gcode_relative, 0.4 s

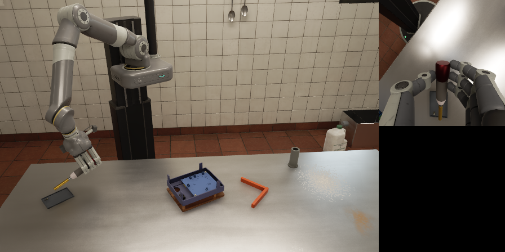R 370 -391 123, -13 26 -96, 99 13 -10, 27, tips 0 -24 175, 30 26 177, 0 26 178, -30 24 177. Base. Camera 1544 -600 883, -75 47 -47, 53 84 -2

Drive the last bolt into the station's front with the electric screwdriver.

G91 G1 X-11.4 Y-17.2 Z-27.7 A3.7 B-4.0 C-5.8 S12.0
